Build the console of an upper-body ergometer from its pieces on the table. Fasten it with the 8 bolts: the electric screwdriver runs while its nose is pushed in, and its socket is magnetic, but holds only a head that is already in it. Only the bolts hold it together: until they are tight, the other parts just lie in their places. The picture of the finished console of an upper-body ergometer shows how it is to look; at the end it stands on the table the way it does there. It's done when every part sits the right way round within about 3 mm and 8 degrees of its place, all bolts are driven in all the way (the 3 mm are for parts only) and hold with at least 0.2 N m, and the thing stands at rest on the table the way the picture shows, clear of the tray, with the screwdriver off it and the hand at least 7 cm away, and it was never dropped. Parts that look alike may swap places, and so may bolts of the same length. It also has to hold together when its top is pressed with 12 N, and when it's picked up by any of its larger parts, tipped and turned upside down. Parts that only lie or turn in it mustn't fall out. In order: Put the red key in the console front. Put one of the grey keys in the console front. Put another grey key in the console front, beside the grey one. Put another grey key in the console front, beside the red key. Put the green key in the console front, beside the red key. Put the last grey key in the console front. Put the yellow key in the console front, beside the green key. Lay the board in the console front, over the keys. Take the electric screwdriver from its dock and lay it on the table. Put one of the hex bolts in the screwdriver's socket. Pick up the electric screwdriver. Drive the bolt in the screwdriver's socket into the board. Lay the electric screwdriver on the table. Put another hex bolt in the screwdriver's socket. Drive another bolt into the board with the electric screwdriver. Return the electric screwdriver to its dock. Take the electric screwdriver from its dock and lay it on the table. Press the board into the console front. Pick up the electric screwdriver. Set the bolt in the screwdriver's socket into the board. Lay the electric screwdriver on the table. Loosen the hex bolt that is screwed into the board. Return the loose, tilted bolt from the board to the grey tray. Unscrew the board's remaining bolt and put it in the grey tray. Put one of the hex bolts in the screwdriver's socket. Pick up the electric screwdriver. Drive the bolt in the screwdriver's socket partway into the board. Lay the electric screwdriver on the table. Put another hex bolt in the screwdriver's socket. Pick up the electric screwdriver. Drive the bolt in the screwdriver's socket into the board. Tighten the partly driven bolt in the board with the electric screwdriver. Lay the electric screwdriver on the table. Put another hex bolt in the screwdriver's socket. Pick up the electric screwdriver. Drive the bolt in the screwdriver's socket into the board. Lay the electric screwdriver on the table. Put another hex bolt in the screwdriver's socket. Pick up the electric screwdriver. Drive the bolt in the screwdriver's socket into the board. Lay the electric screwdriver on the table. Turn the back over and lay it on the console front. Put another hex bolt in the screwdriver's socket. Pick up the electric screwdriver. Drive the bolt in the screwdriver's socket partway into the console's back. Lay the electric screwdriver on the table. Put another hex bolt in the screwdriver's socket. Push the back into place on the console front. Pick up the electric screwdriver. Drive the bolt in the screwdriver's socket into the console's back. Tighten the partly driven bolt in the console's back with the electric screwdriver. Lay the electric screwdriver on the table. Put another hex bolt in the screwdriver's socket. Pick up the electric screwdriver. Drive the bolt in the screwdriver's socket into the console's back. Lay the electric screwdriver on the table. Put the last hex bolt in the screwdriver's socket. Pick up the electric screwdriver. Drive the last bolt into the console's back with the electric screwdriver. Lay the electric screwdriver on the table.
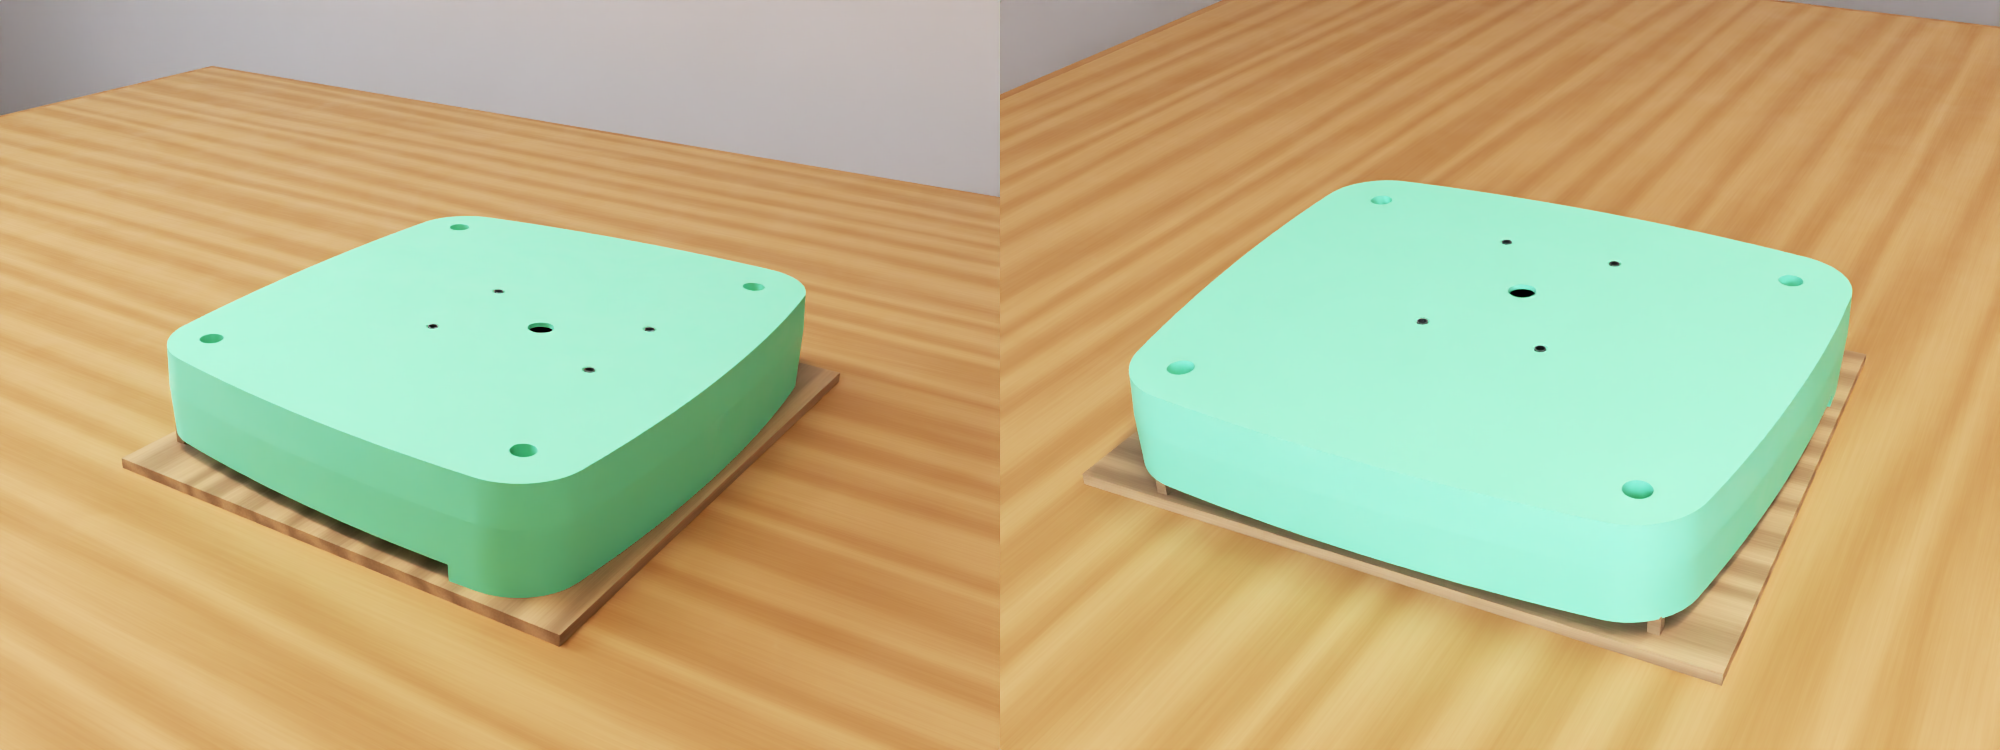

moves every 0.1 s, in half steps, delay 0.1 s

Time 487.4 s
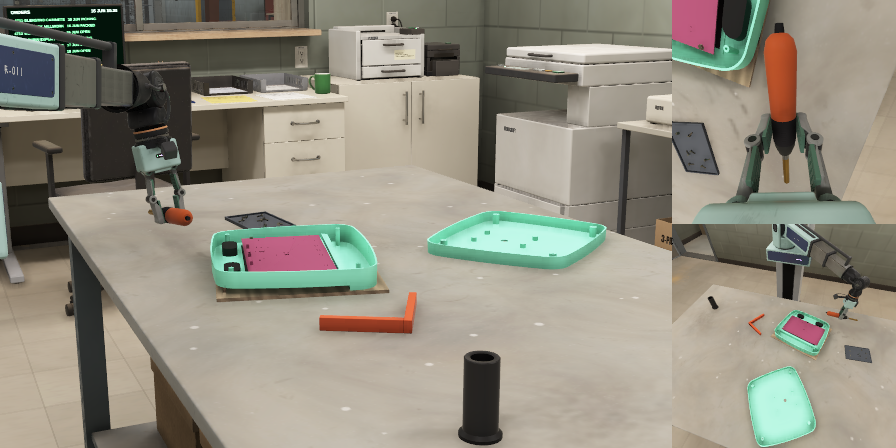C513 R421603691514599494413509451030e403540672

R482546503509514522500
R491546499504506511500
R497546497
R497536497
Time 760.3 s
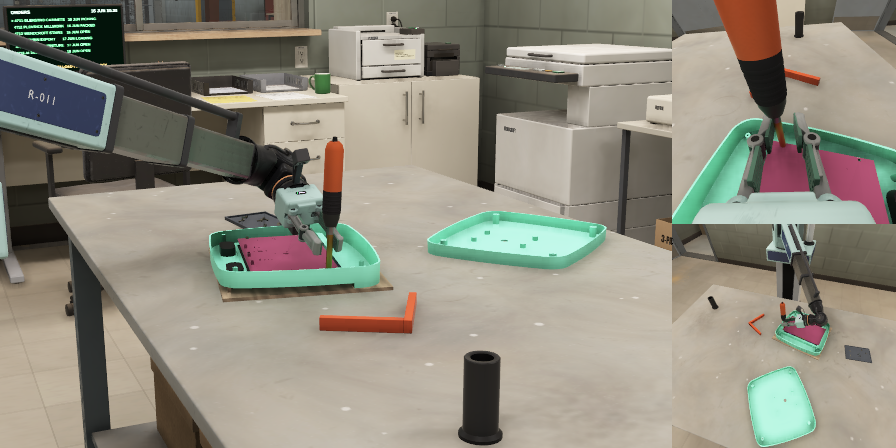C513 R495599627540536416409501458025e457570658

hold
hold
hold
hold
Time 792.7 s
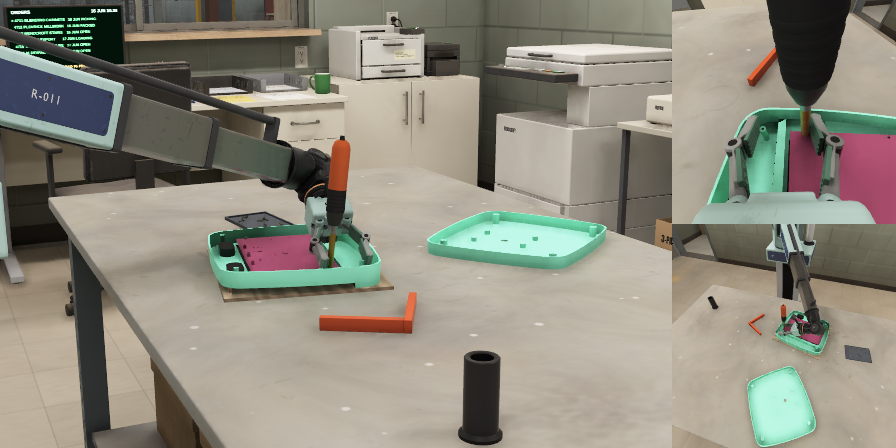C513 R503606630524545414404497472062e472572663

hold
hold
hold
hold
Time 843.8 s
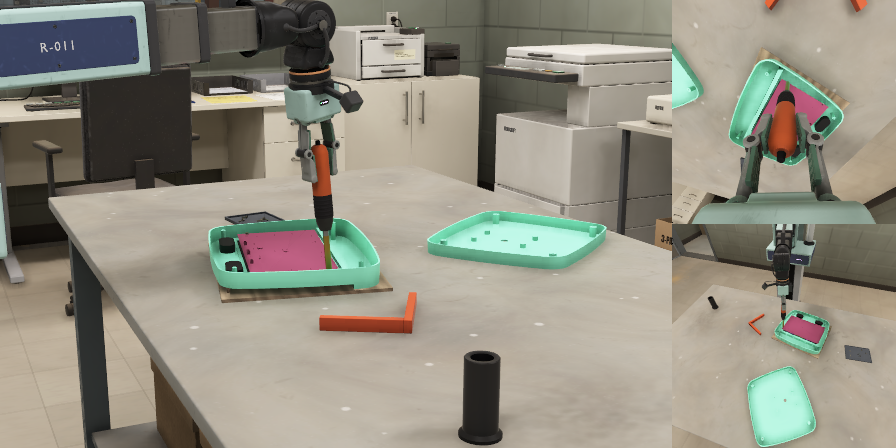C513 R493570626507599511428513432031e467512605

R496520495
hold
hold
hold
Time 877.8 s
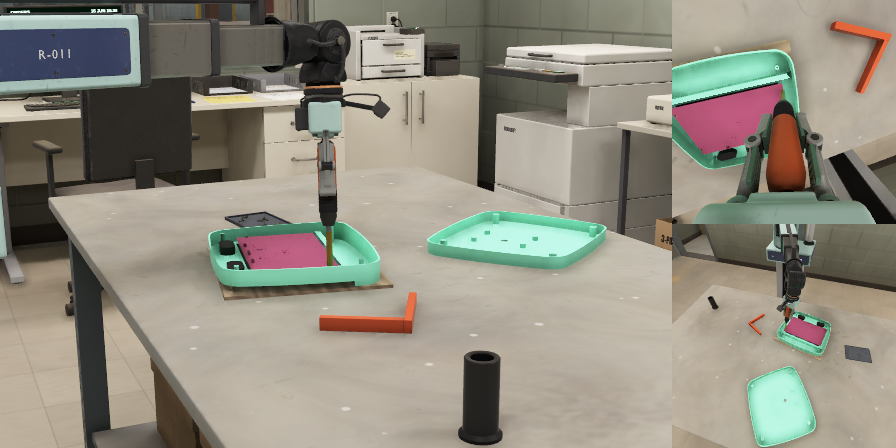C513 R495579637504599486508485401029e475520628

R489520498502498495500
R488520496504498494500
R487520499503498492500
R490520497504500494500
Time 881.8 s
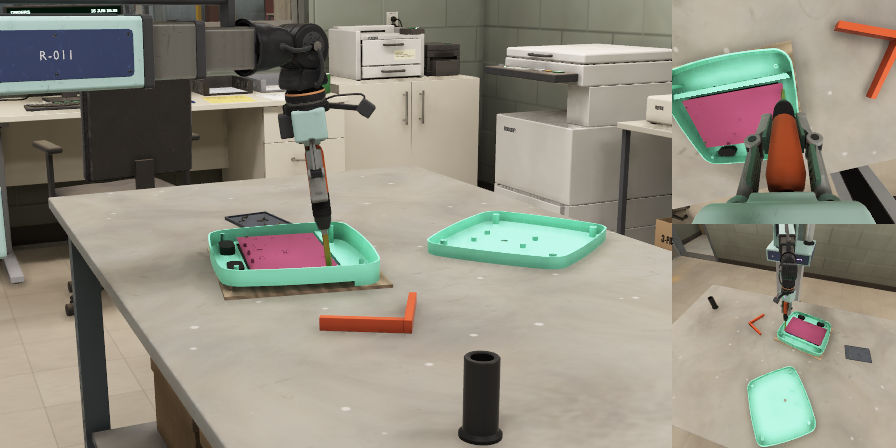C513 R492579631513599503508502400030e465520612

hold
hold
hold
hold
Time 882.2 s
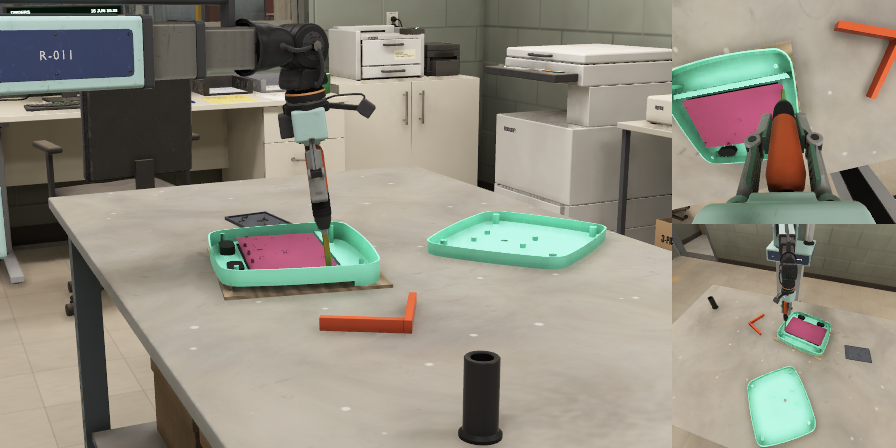C513 R492579631513599503508502400029e465520613

hold
hold
hold
hold
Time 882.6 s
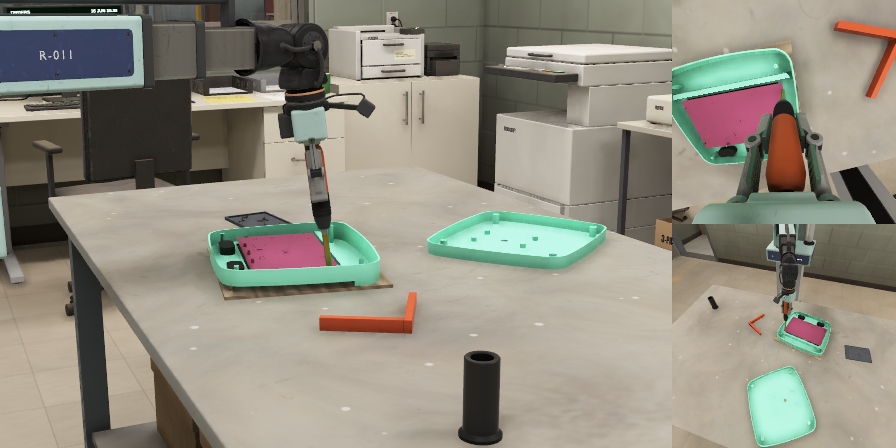C513 R492579632513599503508502400030e465520613

hold
hold
hold
hold
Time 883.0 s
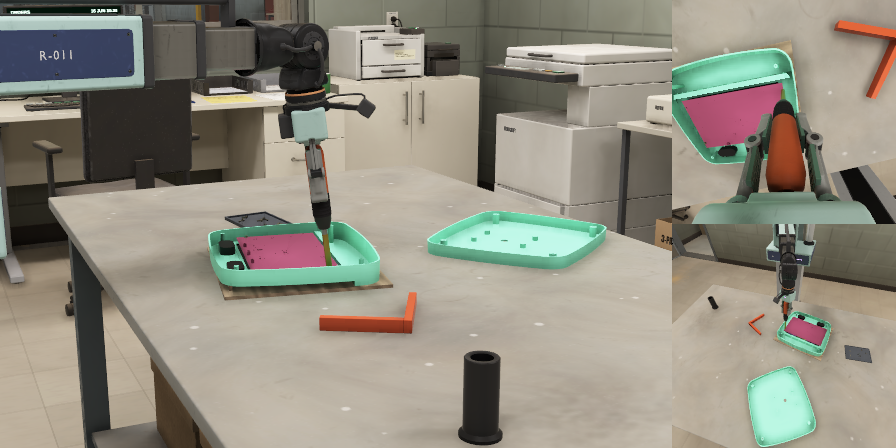C513 R492579631513599503508502400029e465520613

hold
hold
hold
hold
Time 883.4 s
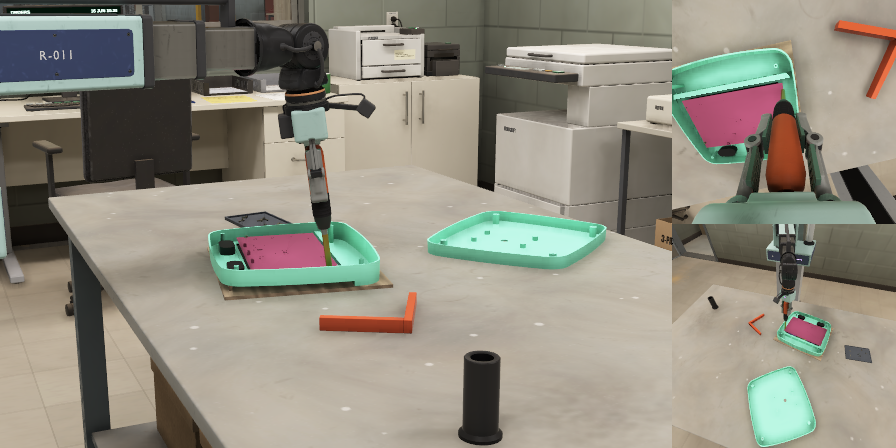C513 R492579631513599503508502400030e465520612

hold
hold
R503514503503500503500
R506510504502500506500
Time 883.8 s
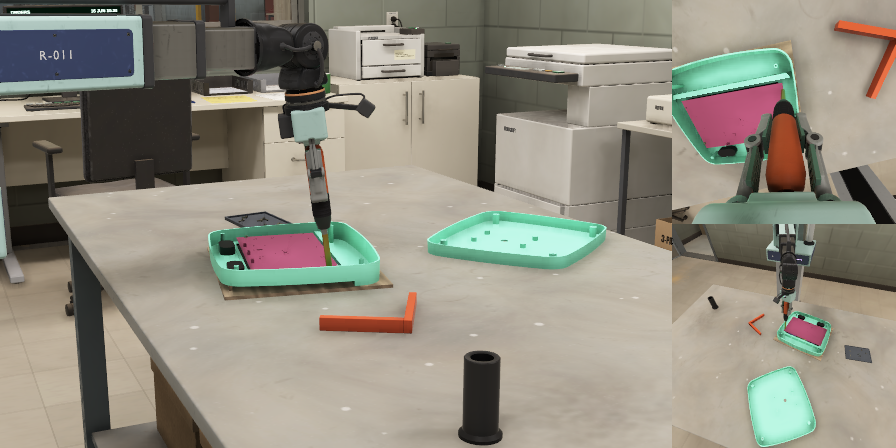C513 R492579631513599503508502400030e465520613

R508508503503500507500
R508506505501500508500
R509506507501500508500
R509504507499500509500
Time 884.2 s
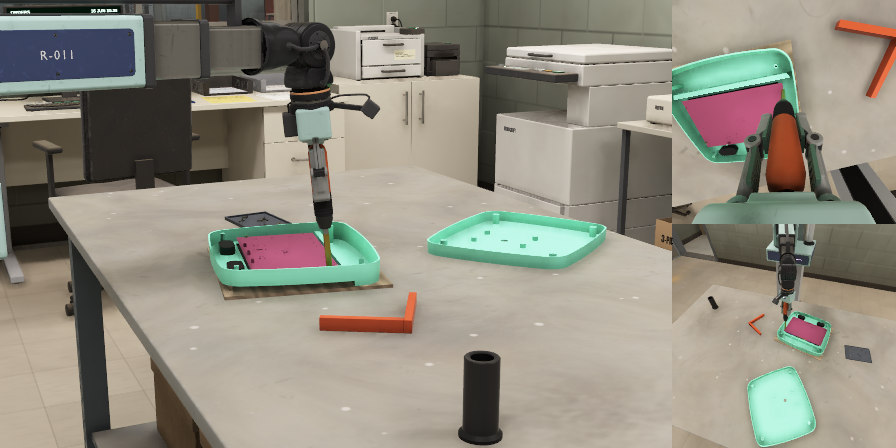C513 R493579632510600502508501400029e467520613

R509504507502500510500
R511506506502500510500
R511508506502500510500
R509504507502500510500
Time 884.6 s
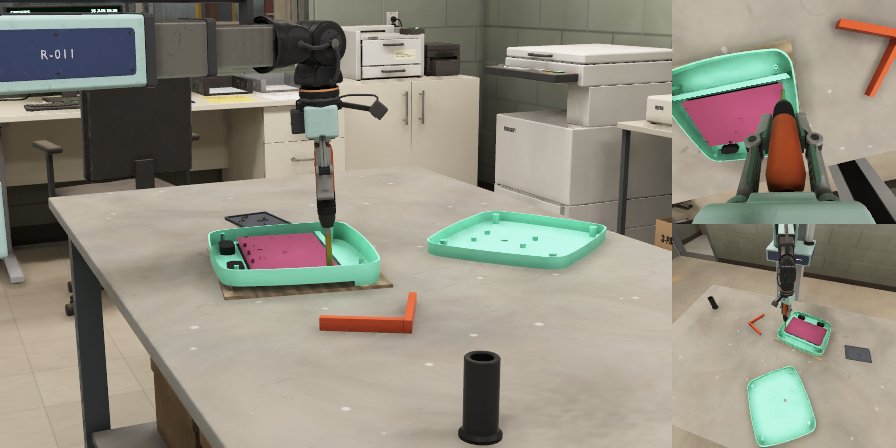C513 R494579633505600500508500400029e472519616

R508504503
R505504502507500506500
hold
R501504502
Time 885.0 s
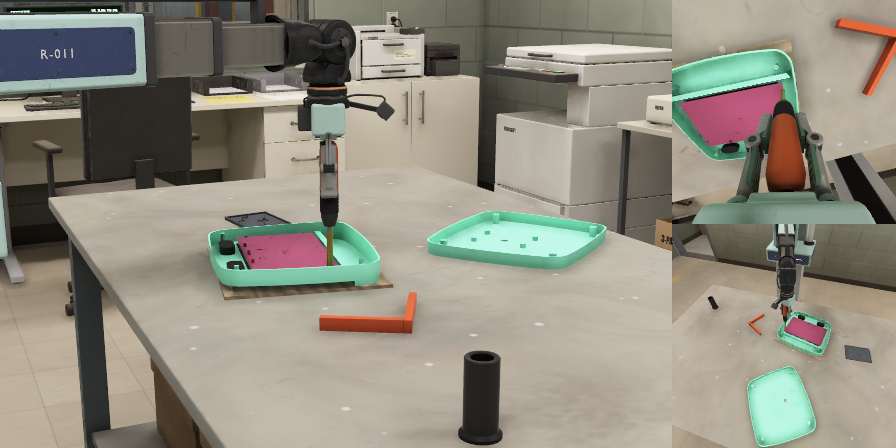C513 R495578634501600497508497400030e476519618

R500504500
hold
hold
R500504500510500503500
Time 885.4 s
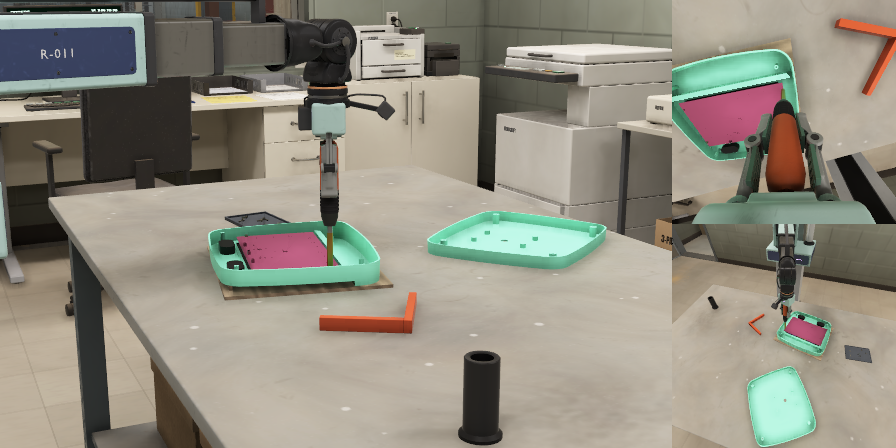C513 R495578634501600496508496400030e476519619

hold
hold
hold
hold
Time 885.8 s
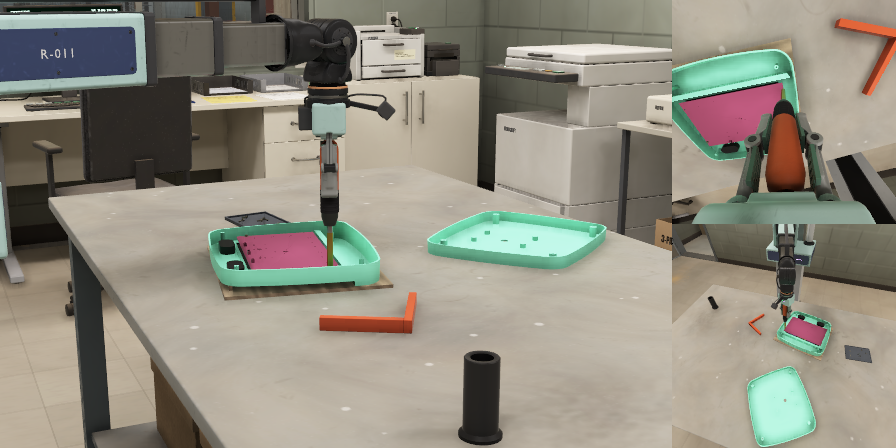C513 R496578633501600497508497400029e476519618

hold
hold
hold
hold
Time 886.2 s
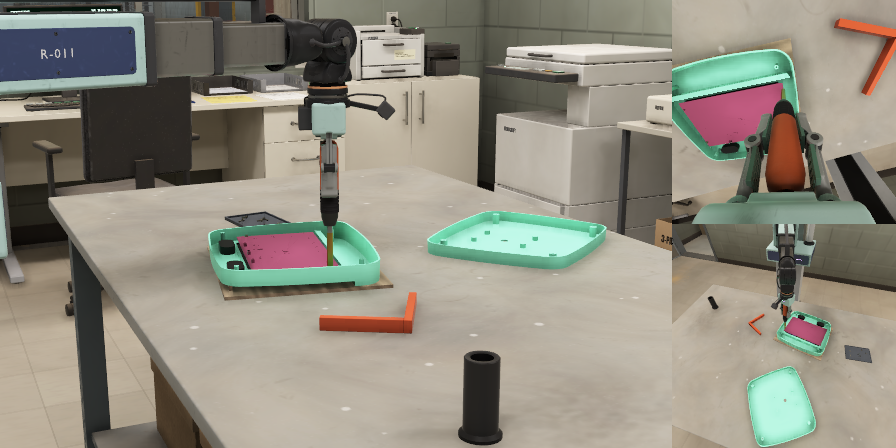C513 R496578634501600497508497400030e476519619

hold
hold
hold
hold
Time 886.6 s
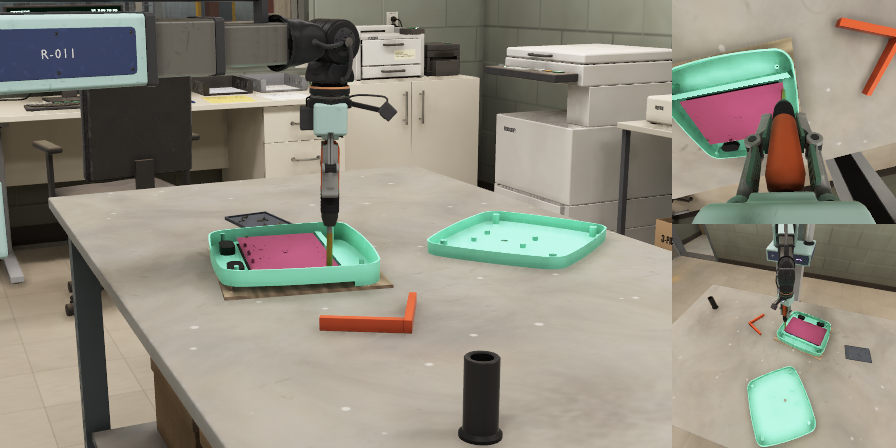C513 R496578633499600498508498400030e477519618

hold
hold
hold
hold
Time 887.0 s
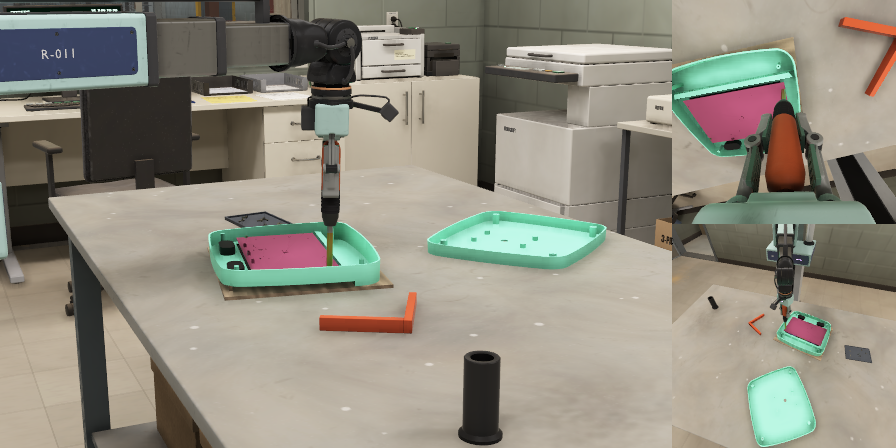C513 R496578633499600501508501400029e477519617

hold
hold
hold
hold
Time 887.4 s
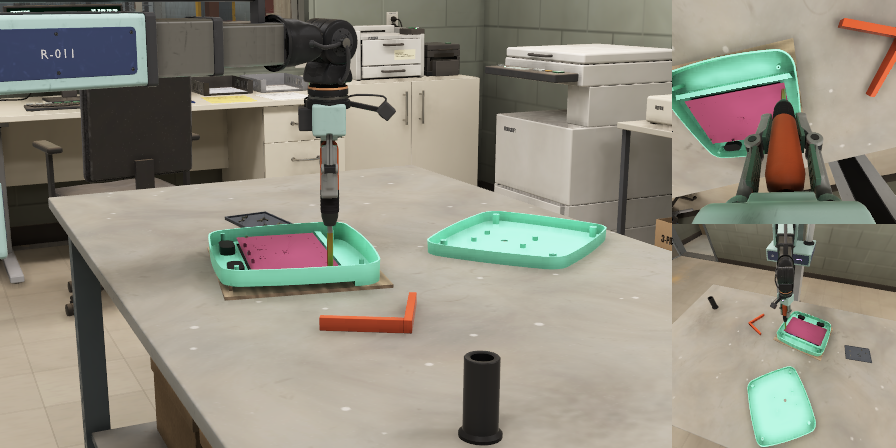C513 R496578633501600501508501400030e476519616

hold
R500506504
R499504503
hold
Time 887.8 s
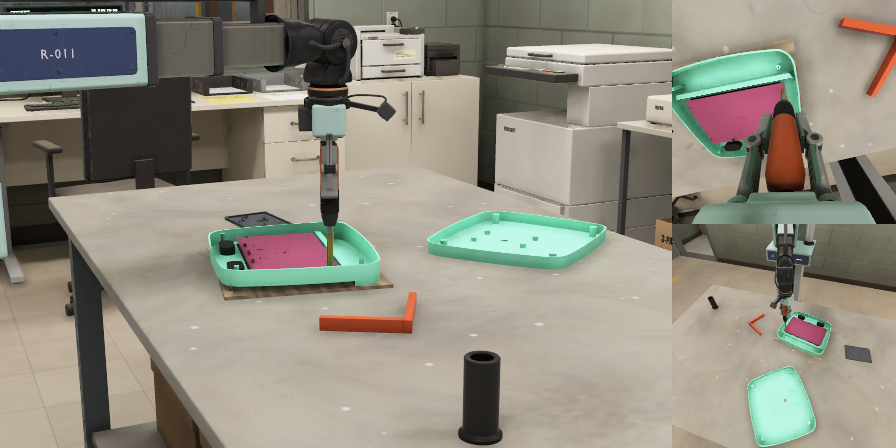C513 R496578633501600501508501400029e476519616

hold
hold
hold
hold
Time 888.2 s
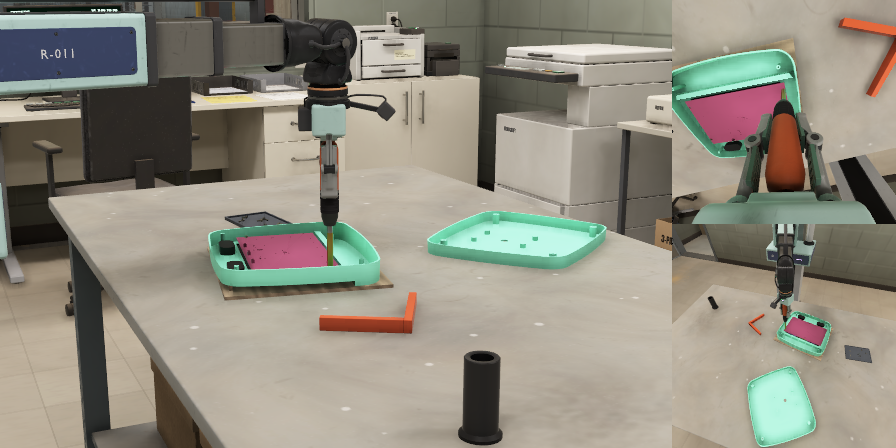C513 R496578633501600501508501400029e476519616

hold
hold
hold
hold
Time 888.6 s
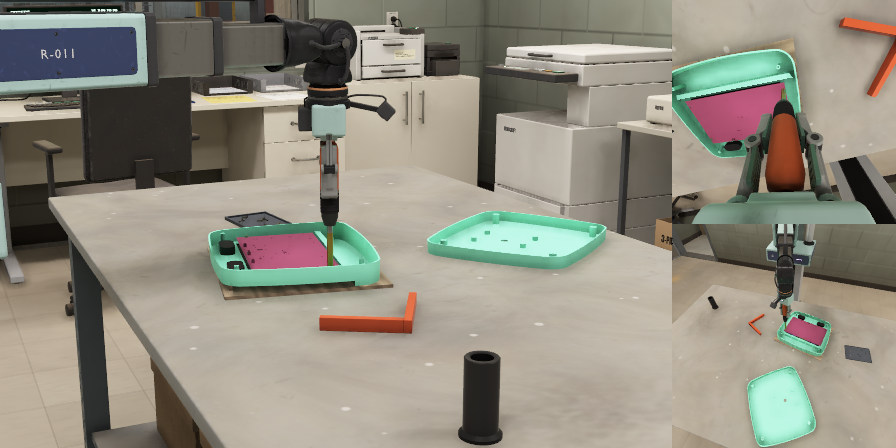C513 R495578633501600501508501400030e476519616

hold
hold
hold
hold
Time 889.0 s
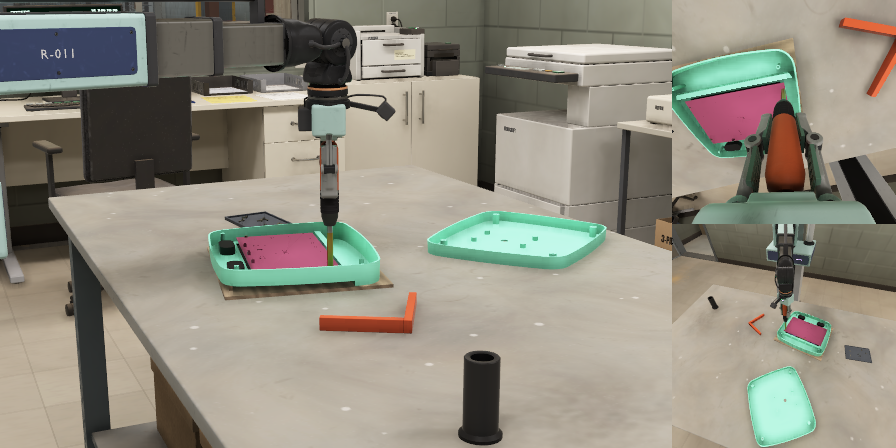C513 R496578633501600502508502400030e476519616

hold
hold
R501506502
R501504502
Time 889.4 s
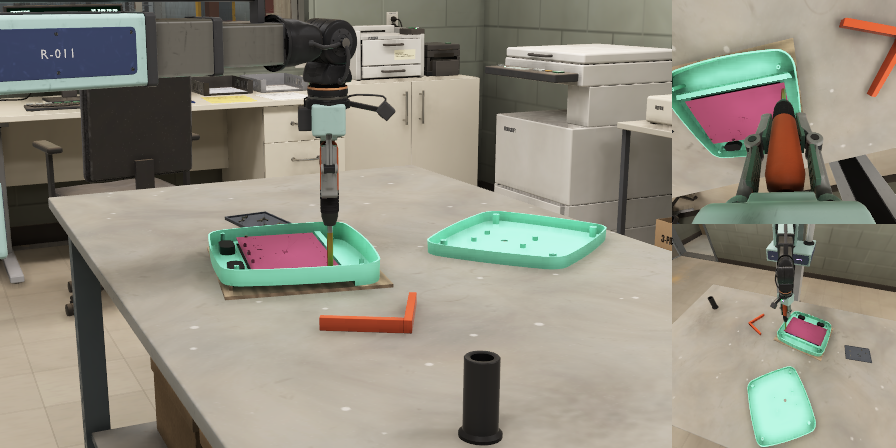C513 R495578634501600501508501400030e476519616

hold
hold
hold
hold
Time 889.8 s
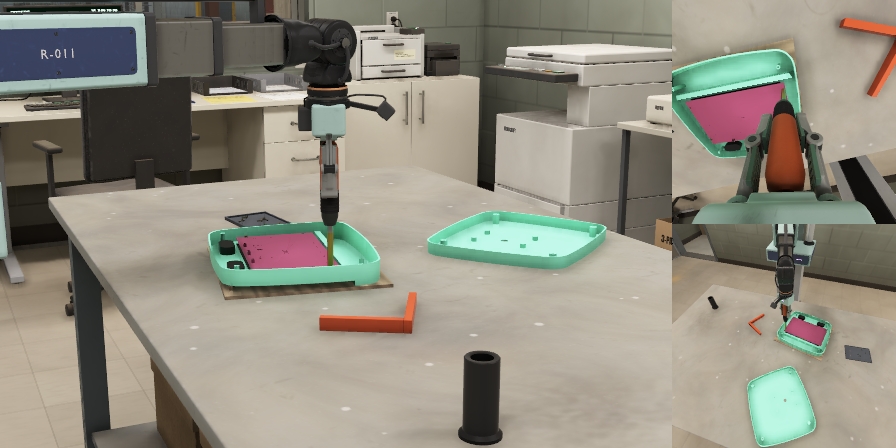C513 R496578634501600501508501400029e476519616

hold
hold
hold
hold
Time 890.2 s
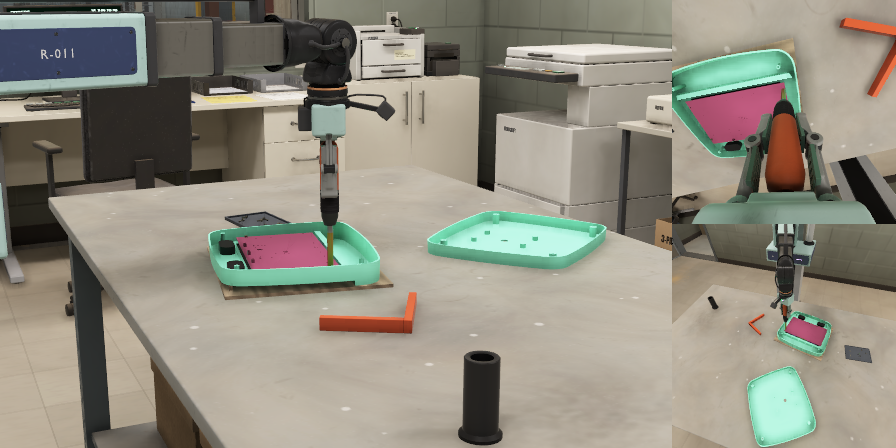C513 R495578634501600502508502400030e475519616

hold
hold
hold
hold
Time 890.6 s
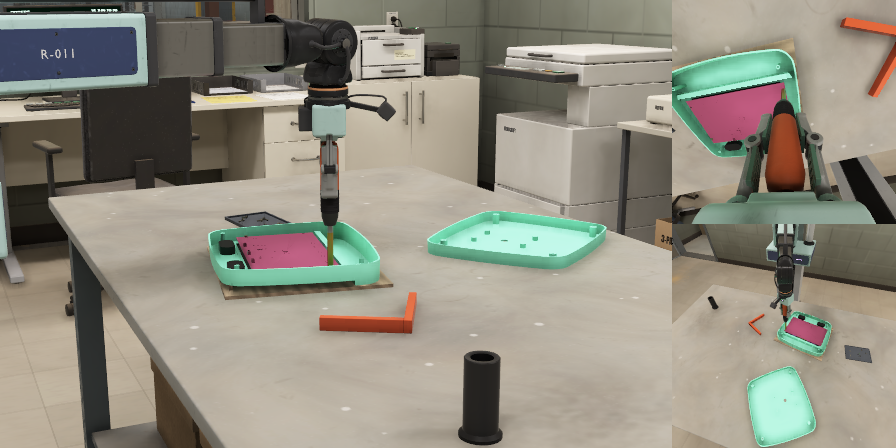C513 R496578634500600502508502400030e476519616

hold
hold
hold
R500504500
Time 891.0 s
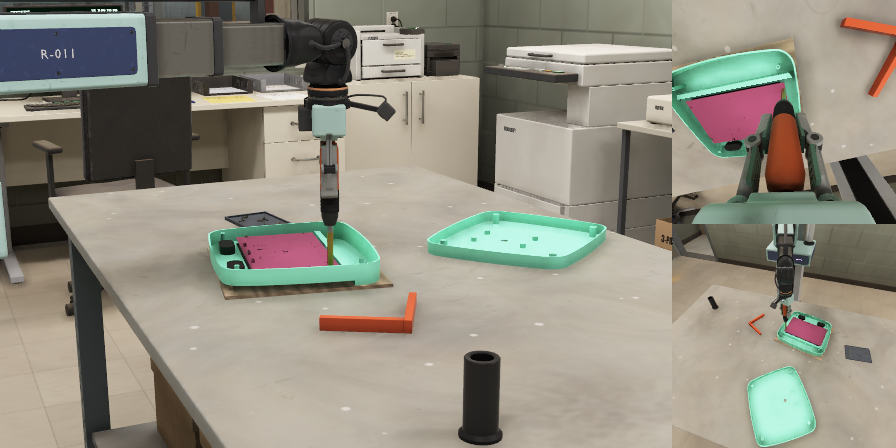C513 R496578634500600502508502400030e476519616

hold
hold
hold
hold
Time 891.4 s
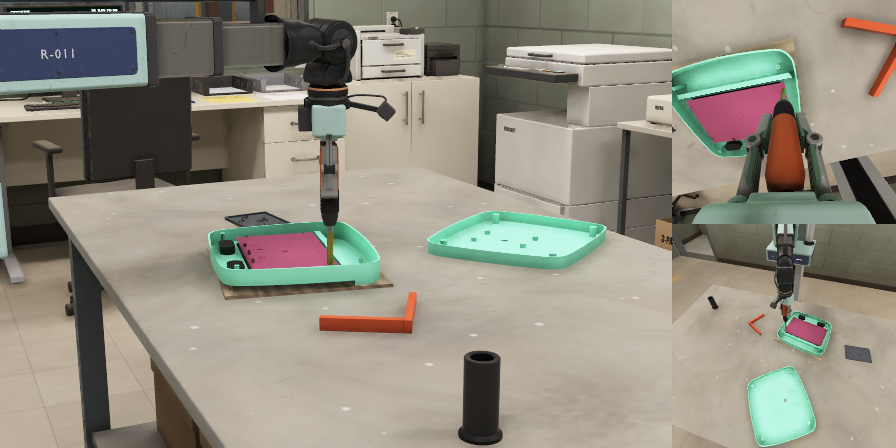C513 R495578634501600502508502400029e476519616

hold
hold
hold
hold
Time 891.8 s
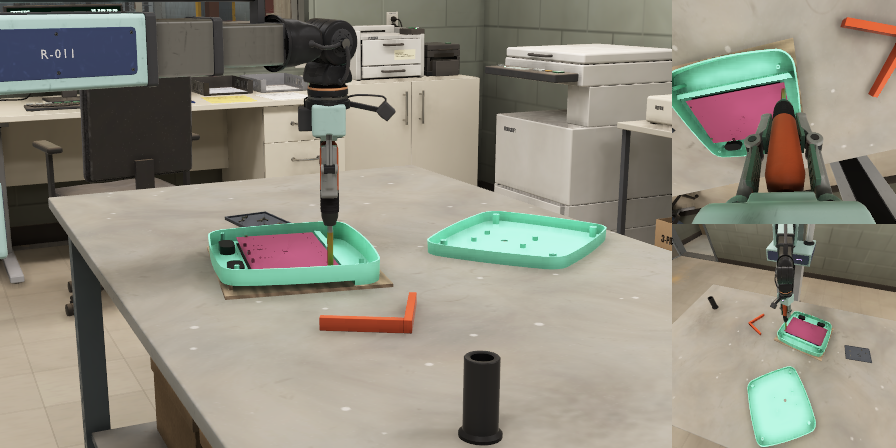C513 R495578634500600503508503400029e476519616

hold
hold
hold
hold
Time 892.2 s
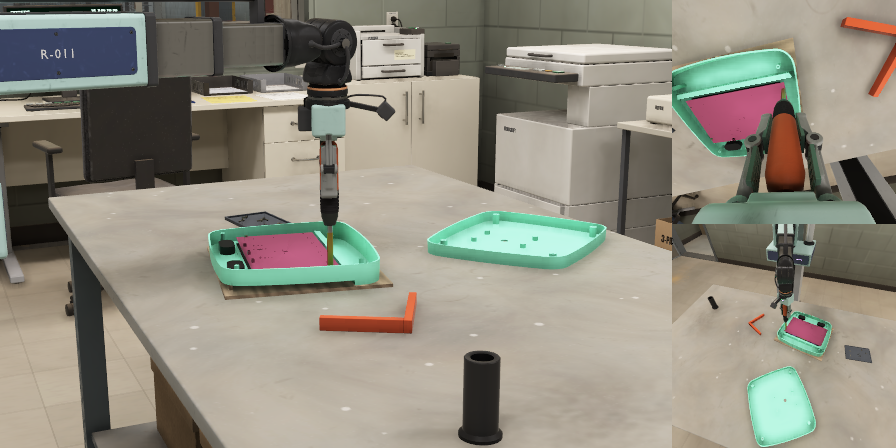C513 R495578634501600503508503400029e476519616

R500506500
hold
R500504500
hold
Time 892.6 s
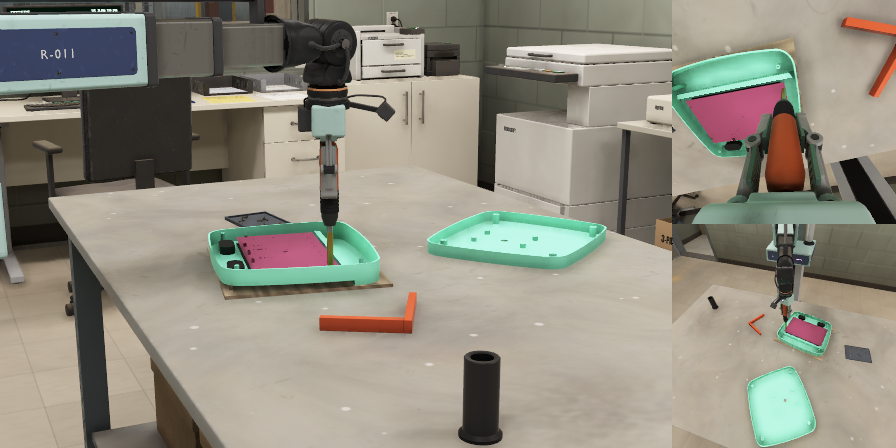C513 R495578634501600503508502400030e475519616

hold
hold
hold
hold
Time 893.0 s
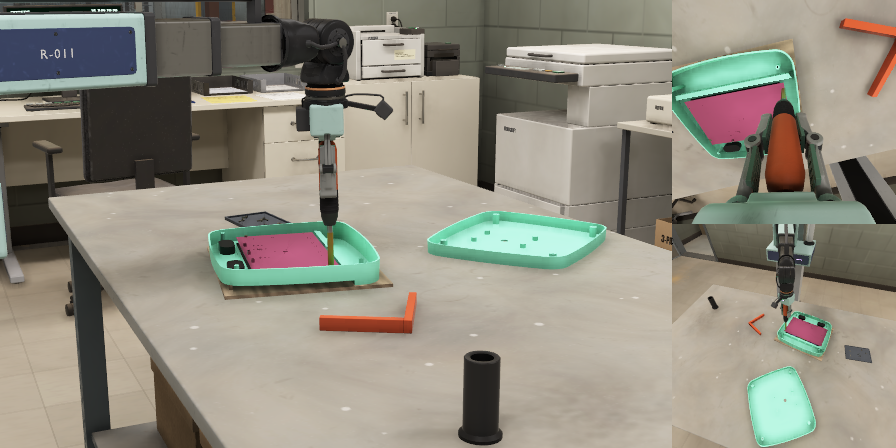C513 R495578634502600501508501400030e475519617

R502504499
hold
hold
hold
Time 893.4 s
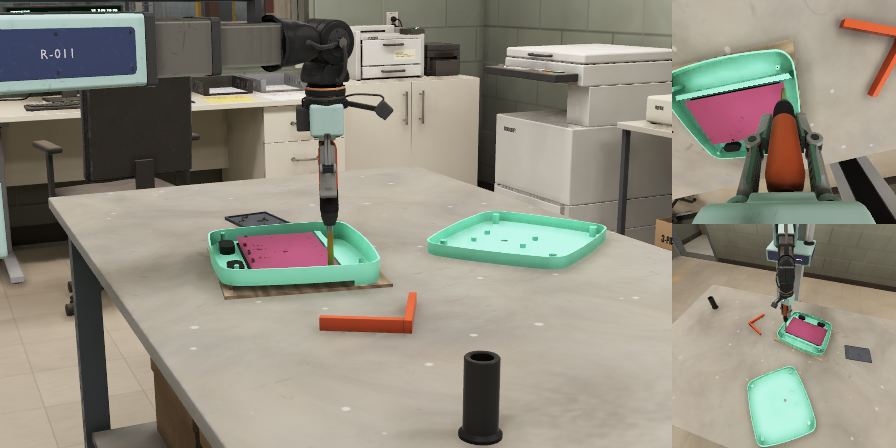C513 R495578634502600501508501400030e475519616

hold
hold
hold
hold
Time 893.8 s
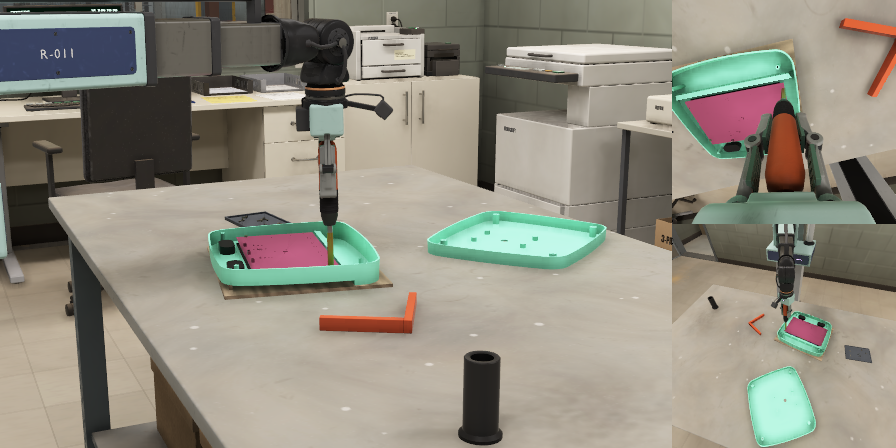C513 R495578634502600501508501400030e475519616

hold
hold
hold
hold
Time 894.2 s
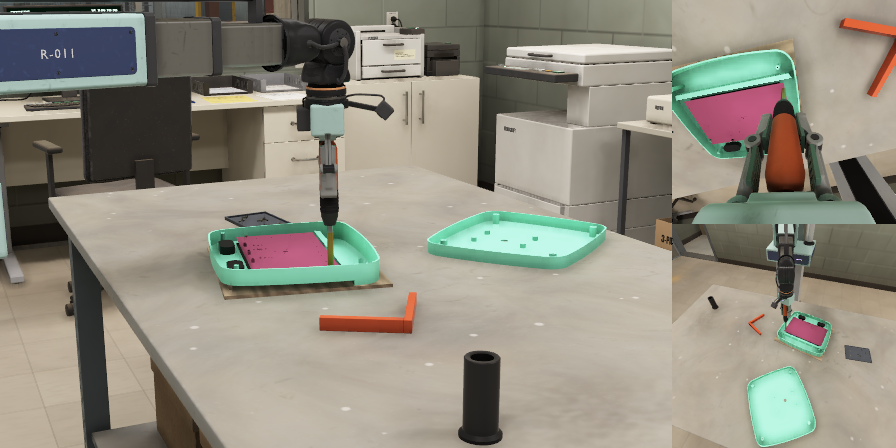C513 R495578634502600501508501400030e475519617

hold
hold
hold
hold
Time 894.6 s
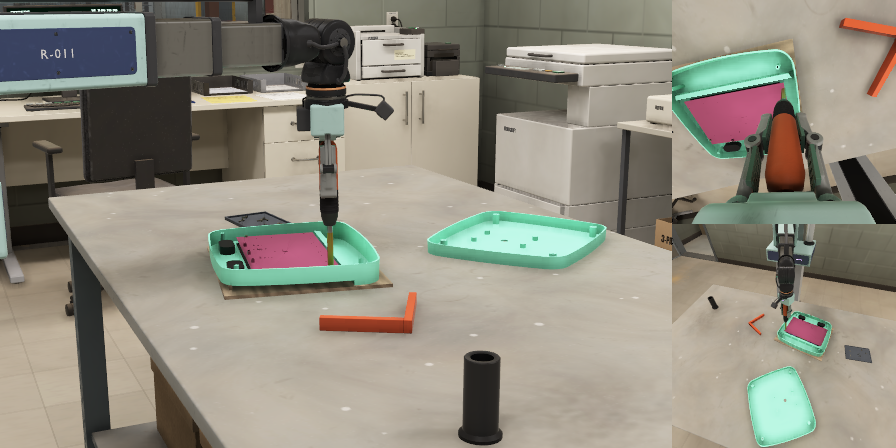C513 R495578634501600501508501400030e475519617

hold
hold
hold
hold
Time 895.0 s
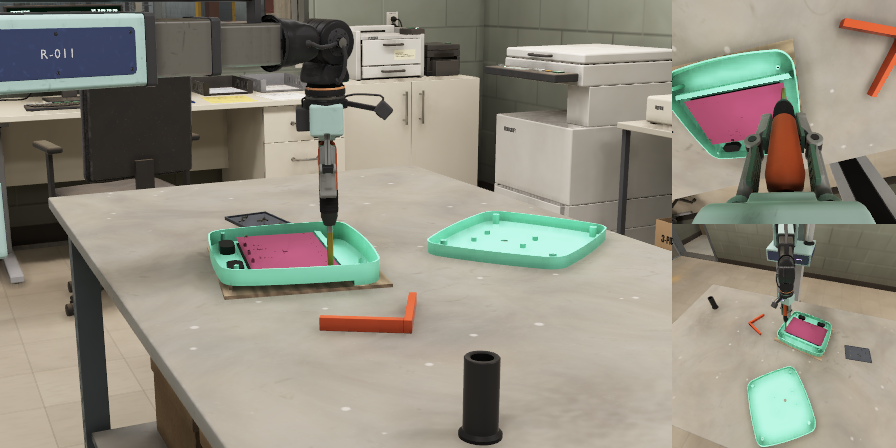C513 R495578634502600501508501400030e474519616

hold
hold
hold
hold
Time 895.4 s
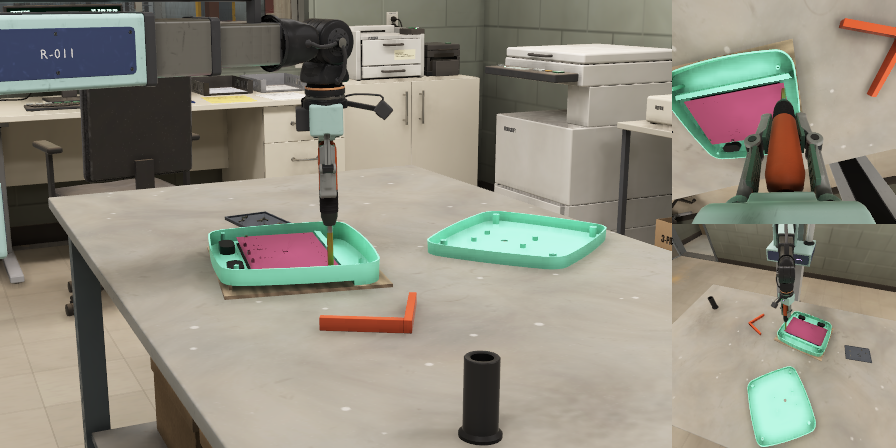C513 R495578634502600501508501400030e474519616

hold
hold
hold
hold
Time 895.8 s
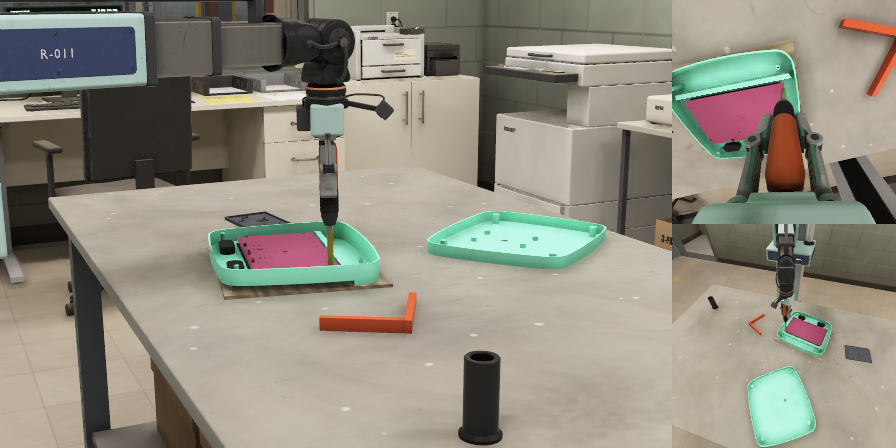C513 R495578634502600501508501400030e475519616

hold
hold
hold
hold
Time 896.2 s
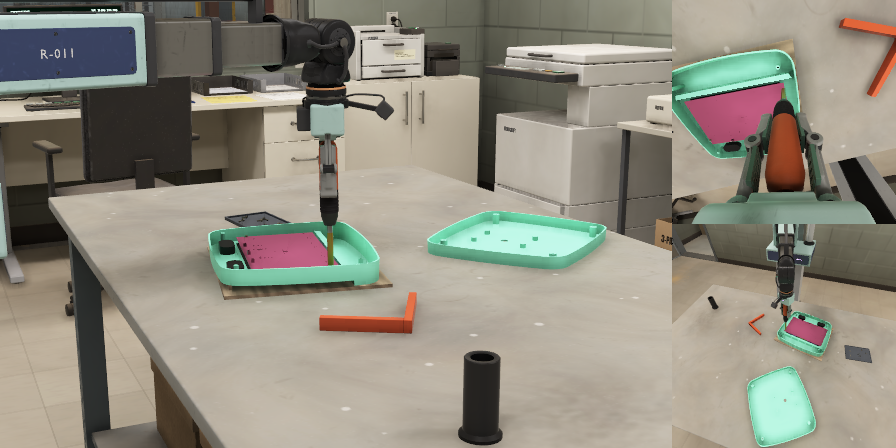C513 R495578634502600501508501400030e475519616

hold
hold
hold
hold
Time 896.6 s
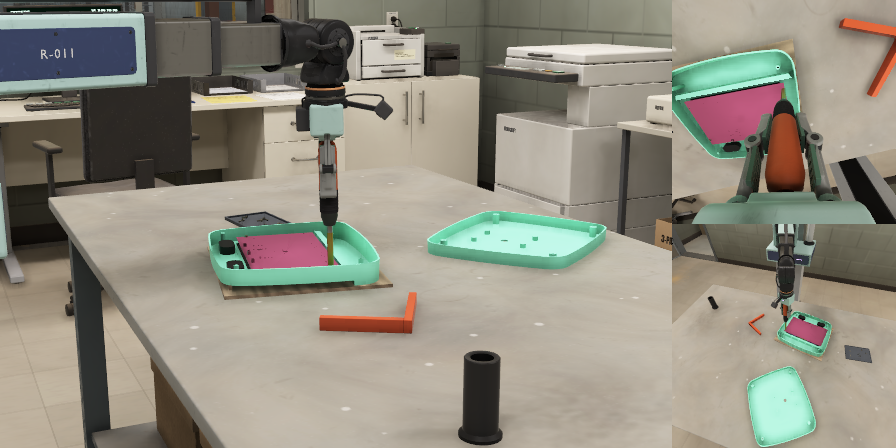C513 R495578634502600501508501400030e475519616

hold
hold
hold
hold
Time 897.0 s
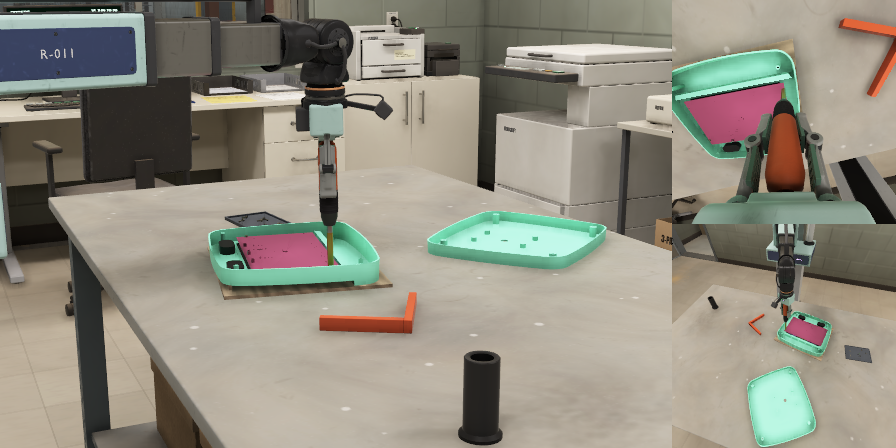C513 R495578634502600501508501400030e474519616

hold
hold
hold
hold
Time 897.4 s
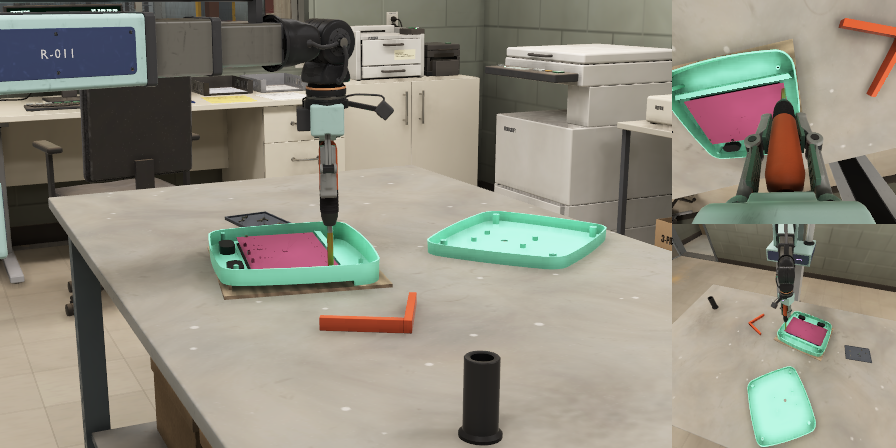C513 R495578634502600501508501400030e475519617

hold
hold
hold
hold
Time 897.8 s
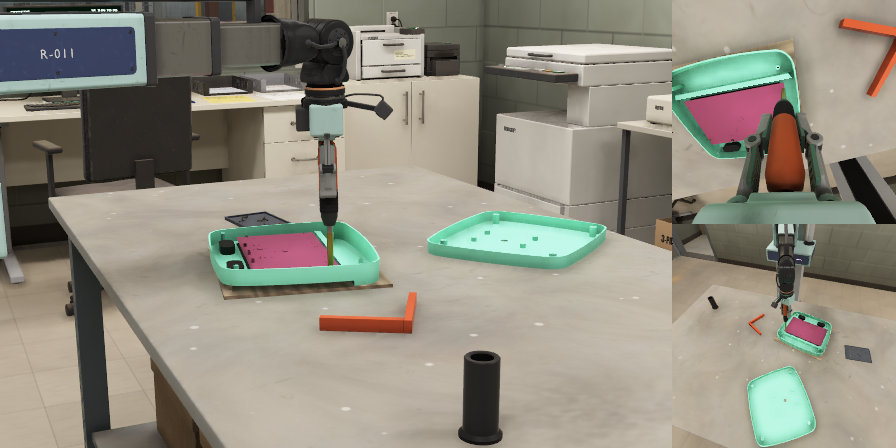C513 R495578634502600501508501400030e474519616

hold
hold
hold
hold
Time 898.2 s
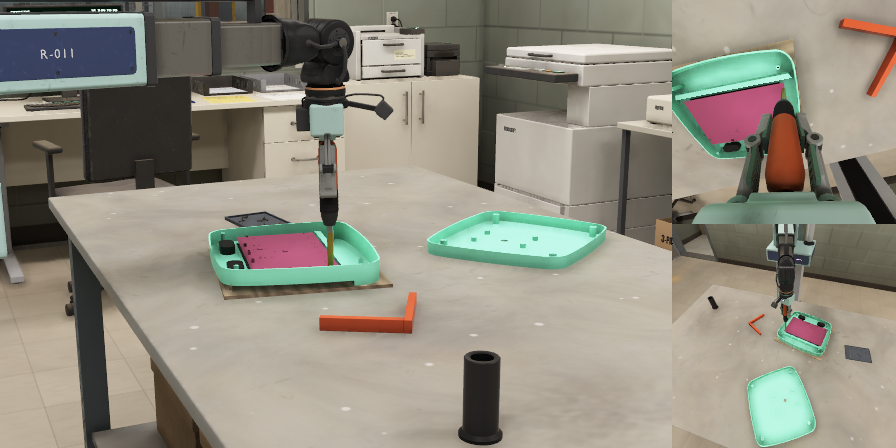C513 R495578634502600501508501400030e475519616

hold
hold
hold
hold
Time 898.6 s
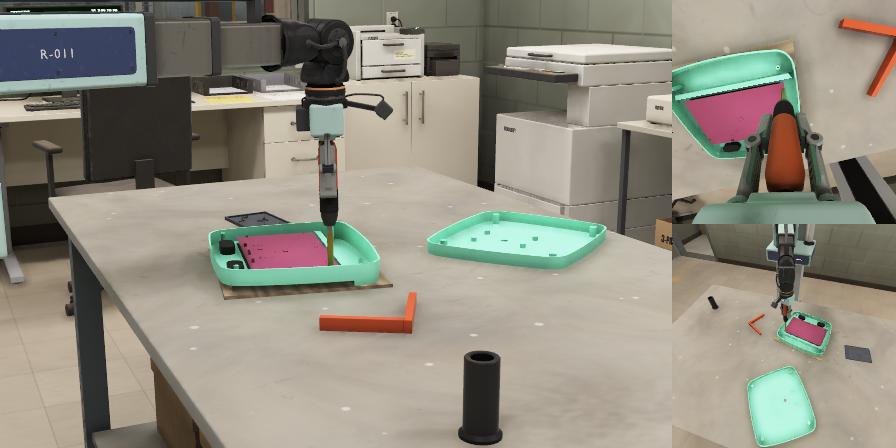C513 R495578634502600501508501400030e475519616

hold
hold
hold
hold
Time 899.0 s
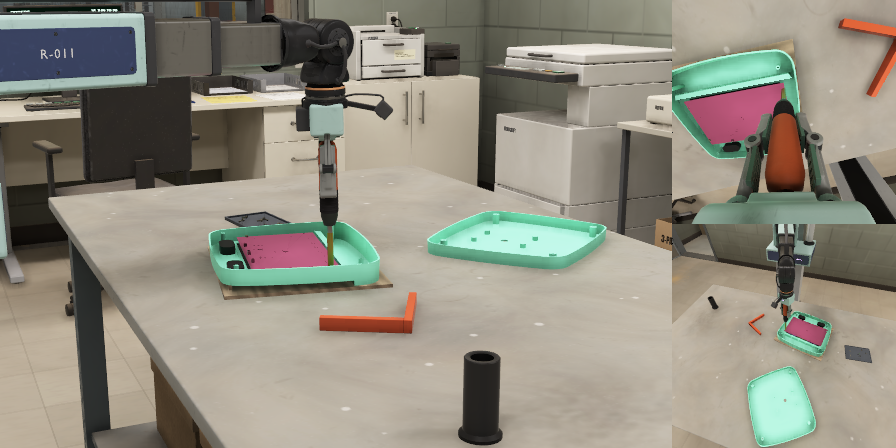C513 R495578634502600501508501400030e475519617

hold
hold
hold
hold
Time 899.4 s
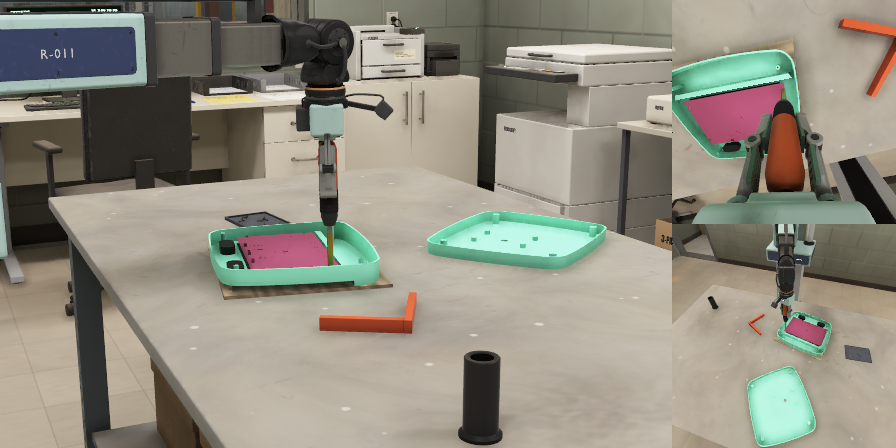C513 R495578634502600501508501400030e475519617

hold
hold
hold
hold
